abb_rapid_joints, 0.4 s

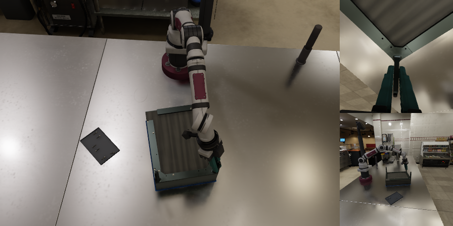R joints -10 55 59 1 65 -76, 564 165 126, 17 29 -94, -86 51 1, 11. Camera 981 36 1108, -54 -5 -84, -8 100 0
MoveAbsJ [-10.1,54.9,58.5,1.1,64.5,-75.6], vmax, fine, tool0;
g_MoveTo 10.7;

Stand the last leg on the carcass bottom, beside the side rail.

MoveAbsJ [-10.2,55.2,58.0,0.7,64.8,-75.4], vmax, fine, tool0;
g_MoveTo 24.7;
